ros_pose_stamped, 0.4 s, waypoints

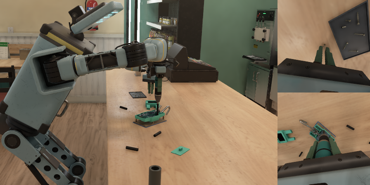R 543 -29 188, 1 1 -100, 1 -100 -1, 37. L 577 527 22, 0 0 -100, -85 52 0, 10. Base. Camera 293 -1575 578, 9 96 -26, 100 -9 2
right_pose: {position: {x: 0.5433, y: -0.0288, z: 0.1880}, orientation: {x: -1.000, y: -0.006, z: -0.004, w: 0.003}}
right_gripper: {position: 0.0369}
left_pose: {position: {x: 0.5775, y: 0.5270, z: 0.0223}, orientation: {x: -0.489, y: 0.872, z: -0.001, w: 0.002}}
left_gripper: {position: 0.0099}
base: {forward: 0.0000, left: 0.0000, turn_left: 0.000}

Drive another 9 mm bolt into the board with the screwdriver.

right_pose: {position: {x: 0.5430, y: -0.0290, z: 0.1849}, orientation: {x: -1.000, y: -0.006, z: -0.002, w: 0.002}}
right_gripper: {position: 0.0000}
left_pose: {position: {x: 0.5778, y: 0.5260, z: 0.0097}, orientation: {x: -0.455, y: 0.890, z: -0.001, w: 0.002}}
base: {forward: 0.0000, left: -0.0001, turn_left: 0.000}
